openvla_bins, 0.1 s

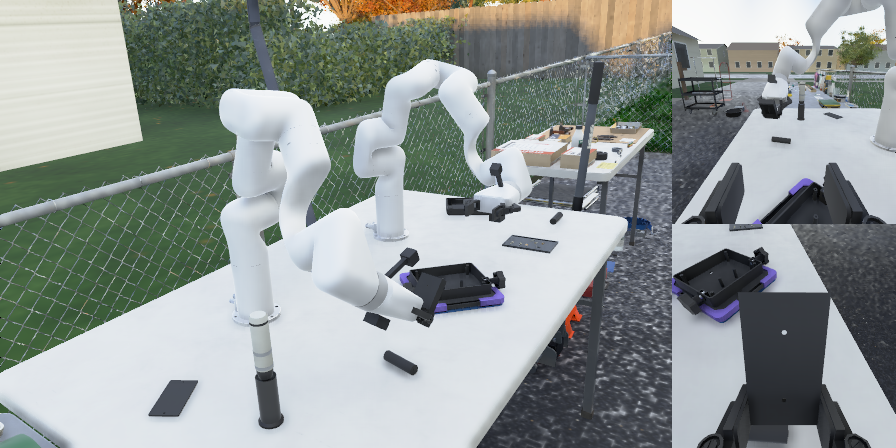R 156 178 1117, 62 37 69, 68 20 -71, 50. L 380 -33 1447, -60 29 -74, -79 -15 59, 66. Camera 677, -7 -94 -32

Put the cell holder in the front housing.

136 118 141 138 127 118 117 127 127 127 128 128 128 188
